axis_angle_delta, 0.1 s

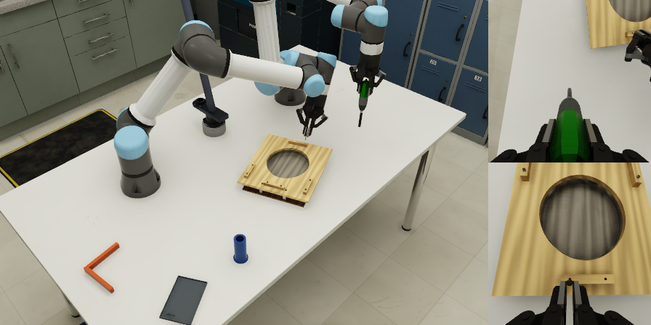R 377 165 108, 13 -47 -87, -92 -38 7, 6. L 502 326 279, 2 -2 -100, -97 -25 -1, 30. Camera 1286 -1002 1202, -56 51 -65, 69 72 -3

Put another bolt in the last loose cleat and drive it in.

right position: 0.1 0.0 -1.0; rotation: 0.99 -0.06 0.15 0.2; gripper: 0.0
left position: -0.5 4.7 -0.1; rotation: 0.35 0.93 0.12 0.3; gripper: 1.8
